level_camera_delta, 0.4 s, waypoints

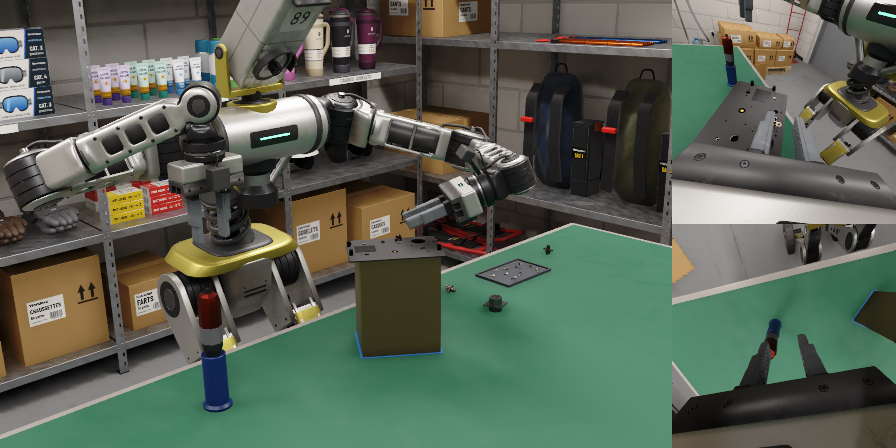R -215 388 1228, 0 100 0, 75 0 66, 38. L 124 436 1418, -93 35 -8, -9 0 100, 26. Base. Camera 1420, -1 30 95, 100 4 0

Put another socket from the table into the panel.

R500500500 L538487560504501457510 B500500500
